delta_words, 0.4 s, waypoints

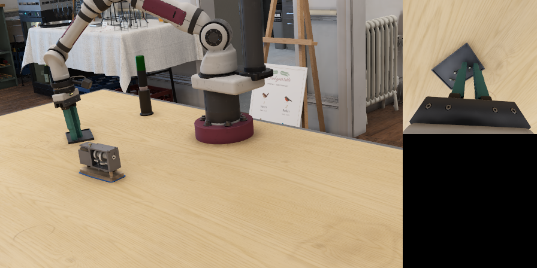R -429 487 1646, 10 99 -4, -39 0 -92, 15. Camera 505, -3 30 95, 100 9 0

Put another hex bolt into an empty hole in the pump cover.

R up 3 tipaway 0 close 15
